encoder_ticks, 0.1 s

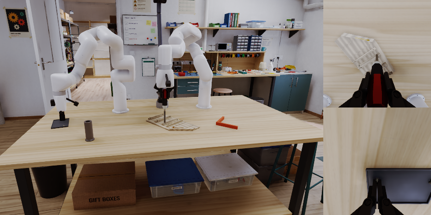R joints 1 25 -65 142 44 33 158, 202 -703 788, 0 -2 -100, 98 20 0, 2. L joints -69 -28 108 107 29 66 28, 407 -59 960, 1 0 -100, 0 -100 0, 28. Camera 1562 -283 1245, -94 17 -30, 17 98 0
2055,2338,1305,3666,2551,2426,3844,2,1260,1729,3271,3269,2376,2797,2370,28

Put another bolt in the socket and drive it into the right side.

2058,2336,1303,3667,2550,2424,3844,0,1261,1729,3271,3267,2375,2799,2371,0
